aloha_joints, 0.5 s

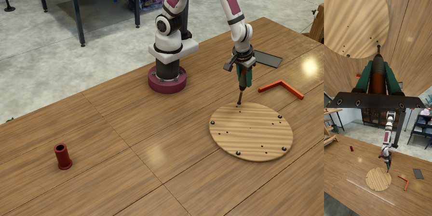R joints -12 18 127 21 41 -114, 300 143 124, 0 32 -95, -100 0 0, 32. Camera 895 -709 867, -59 45 -67, 60 80 1
[-0.214, 0.313, 2.211, 0.373, 0.721, -1.998, 0.40]

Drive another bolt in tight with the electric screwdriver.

[-0.164, 0.329, 2.193, 0.403, 0.775, -2.090, 0.00]
